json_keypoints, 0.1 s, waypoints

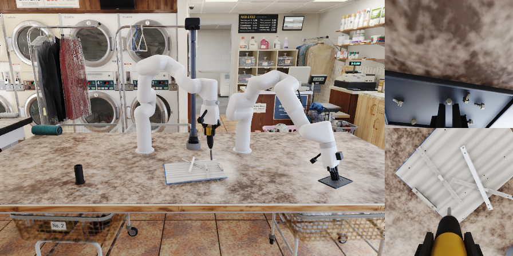R 342 88 223, 0 0 -100, -57 -82 0, 35. L 497 723 32, 25 23 -94, -67 74 1, 8. Camera 1715 -6 627, -96 0 -27, 0 100 0
{"right": {"points": [341.8, 88.2, 342.8, 357.4, 110.9, 222.8, 325.7, 65.7, 222.8]}, "left": {"points": [466.7, 695.2, 144.4, 487.3, 733.7, 31.7, 506.2, 713.0, 31.6]}}

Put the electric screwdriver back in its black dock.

{"right": {"points": [341.7, 88.2, 343.1, 347.2, 97.1, 223.1, 335.7, 80.8, 223.0]}, "left": {"points": [466.7, 695.2, 144.3, 487.0, 734.1, 31.7, 506.5, 712.6, 31.5]}}
